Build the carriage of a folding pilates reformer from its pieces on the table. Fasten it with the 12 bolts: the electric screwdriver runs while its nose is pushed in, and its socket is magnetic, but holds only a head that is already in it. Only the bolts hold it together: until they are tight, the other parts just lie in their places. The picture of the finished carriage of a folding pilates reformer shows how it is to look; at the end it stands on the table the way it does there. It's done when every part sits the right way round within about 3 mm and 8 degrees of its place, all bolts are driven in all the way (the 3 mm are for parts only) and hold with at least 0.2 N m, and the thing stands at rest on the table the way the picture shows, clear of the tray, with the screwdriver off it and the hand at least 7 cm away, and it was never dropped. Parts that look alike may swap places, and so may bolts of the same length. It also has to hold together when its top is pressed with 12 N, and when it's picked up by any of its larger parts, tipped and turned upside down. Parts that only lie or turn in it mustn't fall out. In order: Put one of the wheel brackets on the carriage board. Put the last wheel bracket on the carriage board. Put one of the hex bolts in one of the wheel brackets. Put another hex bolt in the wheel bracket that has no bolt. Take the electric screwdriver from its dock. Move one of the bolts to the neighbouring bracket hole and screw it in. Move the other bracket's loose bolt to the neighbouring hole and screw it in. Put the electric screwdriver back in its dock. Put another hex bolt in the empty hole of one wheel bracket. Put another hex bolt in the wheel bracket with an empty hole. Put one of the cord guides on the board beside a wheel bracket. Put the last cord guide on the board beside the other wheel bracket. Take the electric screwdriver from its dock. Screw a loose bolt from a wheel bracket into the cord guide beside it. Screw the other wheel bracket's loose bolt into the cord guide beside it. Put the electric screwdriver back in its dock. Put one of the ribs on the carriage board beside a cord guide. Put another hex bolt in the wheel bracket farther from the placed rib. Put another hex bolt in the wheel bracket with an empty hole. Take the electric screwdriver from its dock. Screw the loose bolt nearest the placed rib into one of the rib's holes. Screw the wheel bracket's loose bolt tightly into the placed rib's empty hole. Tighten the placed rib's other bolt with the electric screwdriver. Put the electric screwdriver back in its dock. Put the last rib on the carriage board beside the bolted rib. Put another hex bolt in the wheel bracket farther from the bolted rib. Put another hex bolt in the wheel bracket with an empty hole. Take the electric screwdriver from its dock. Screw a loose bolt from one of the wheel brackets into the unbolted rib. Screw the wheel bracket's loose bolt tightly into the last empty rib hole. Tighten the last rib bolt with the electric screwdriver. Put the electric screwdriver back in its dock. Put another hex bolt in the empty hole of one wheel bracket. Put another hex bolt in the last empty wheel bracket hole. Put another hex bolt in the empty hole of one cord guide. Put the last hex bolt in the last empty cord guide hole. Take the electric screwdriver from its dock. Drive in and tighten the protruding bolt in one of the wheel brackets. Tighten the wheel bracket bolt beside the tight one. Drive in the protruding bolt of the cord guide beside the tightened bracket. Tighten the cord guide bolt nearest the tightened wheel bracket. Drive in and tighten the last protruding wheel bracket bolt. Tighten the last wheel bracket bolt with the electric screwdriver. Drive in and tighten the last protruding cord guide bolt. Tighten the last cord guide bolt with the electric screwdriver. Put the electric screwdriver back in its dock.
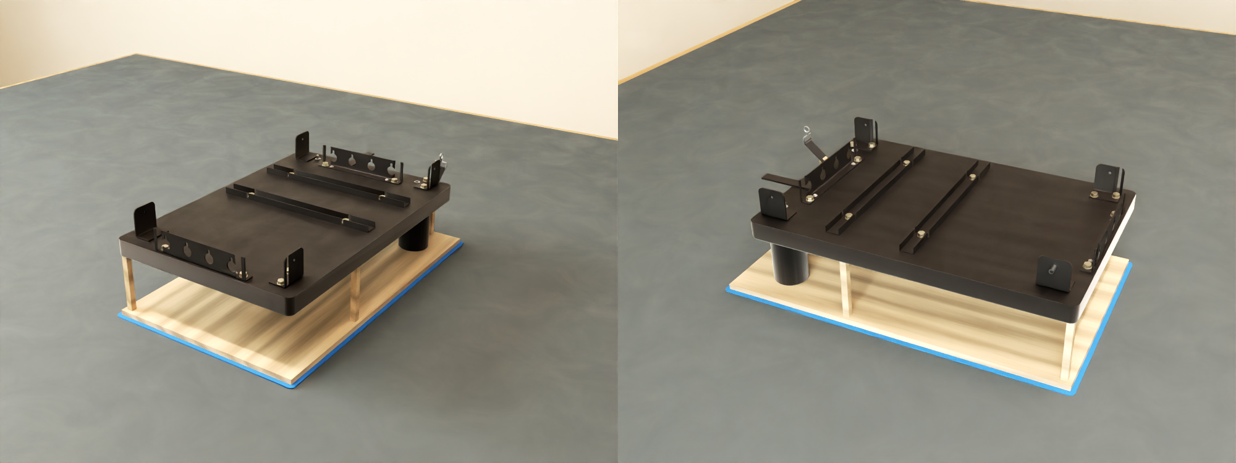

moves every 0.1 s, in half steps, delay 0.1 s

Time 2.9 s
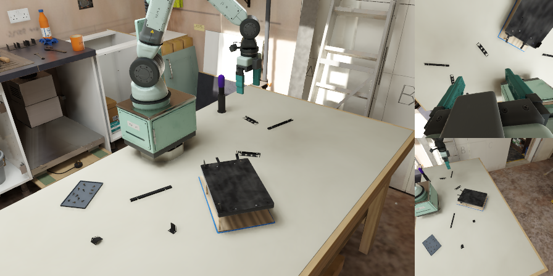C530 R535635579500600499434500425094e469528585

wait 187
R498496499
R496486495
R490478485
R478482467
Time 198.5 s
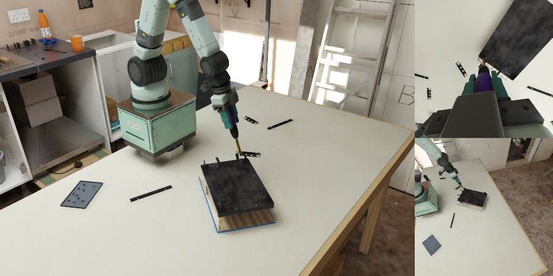C530 R517655541527596496446512416035e463529564

R500512500
R503508499
hold
R502500501
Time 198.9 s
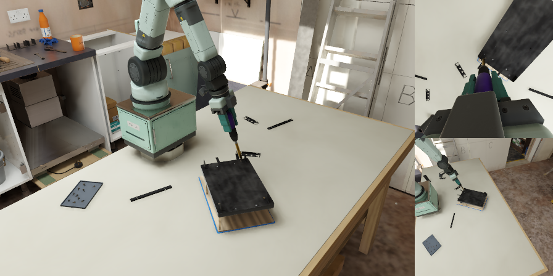C530 R517657541527596496447512416035e464530562

hold
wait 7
R500500500
hold
R502502501
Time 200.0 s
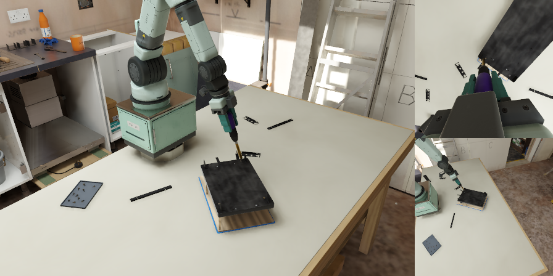C530 R517657541527596496447512416035e464530562

hold
hold
R501500498
hold
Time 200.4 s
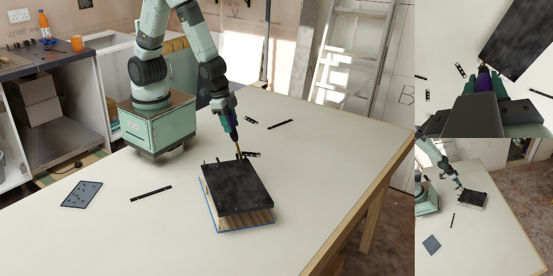C530 R517658541527596496447512416035e464530562

hold
hold
hold
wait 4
R500500500498496499500
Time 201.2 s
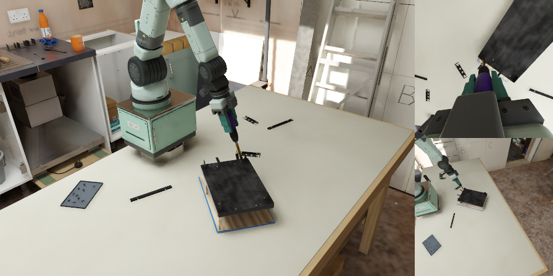C530 R517658541527596496447512416035e464531562

R500500500496484500500
R500500500490470501500
R500500500490462501500
R500500500490460501500
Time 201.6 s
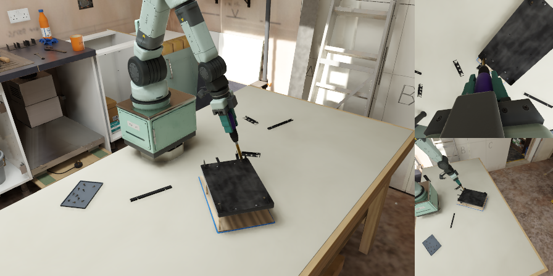C530 R517658541528596496463507407035e464531561

R500498500490462501500
R500498500487462502500
R500498500488462500500
R500498500490460501500
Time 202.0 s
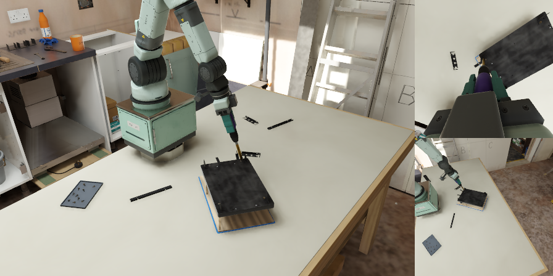C530 R517658541528596496490499401035e463531559

R500498500490460501500
R500498500489460503500
R500500500487462502500
R500500500490464501500
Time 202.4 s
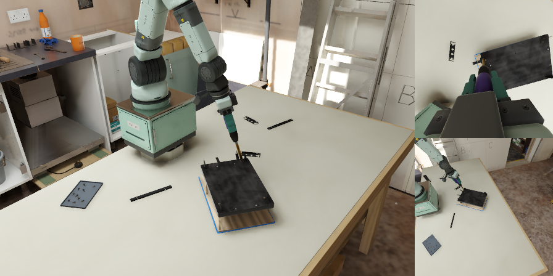C530 R517658541527596496519491402035e462531558

R499500502496478500500
R500500500498492499500
hold
hold
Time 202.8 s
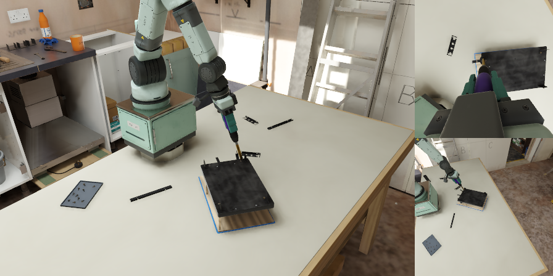C530 R517658541528596497529488405035e462531557

hold
hold
Re497502494
hold
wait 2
